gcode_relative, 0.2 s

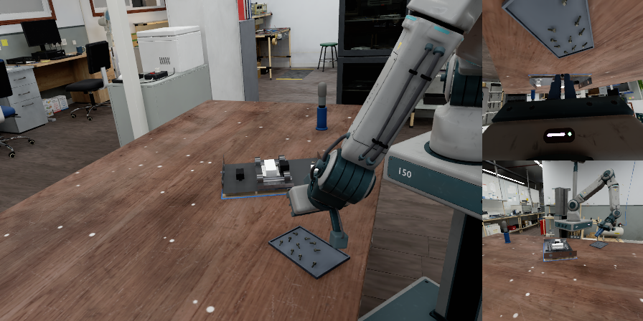R 428 -115 86, -23 -69 -68, 95 -32 0, 6. Base. Camera 864 394 497, -45 -80 -40, -85 52 -7

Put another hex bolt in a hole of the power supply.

G91 G1 X-6.9 Y-42.2 Z8.2 A7.5 B-2.9 C-1.4 S4.8
